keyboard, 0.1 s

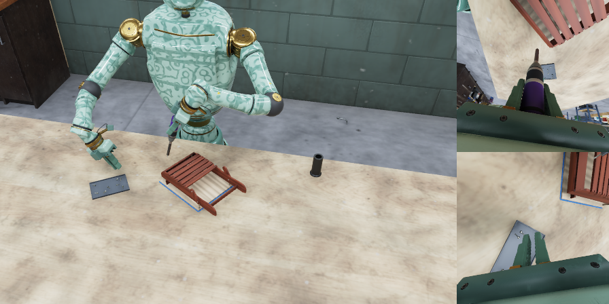R -453 1133 1255, 48 88 -6, 80 -46 -39, 9. L -223 973 1291, -57 82 7, -14 -1 -99, 32. Base. Camera 1214, 0 65 76, 100 0 0

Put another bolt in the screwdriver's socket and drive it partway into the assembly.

R> a2 f4 s6 k3 q8 j3 L> d21 r1 s1 l2 x31
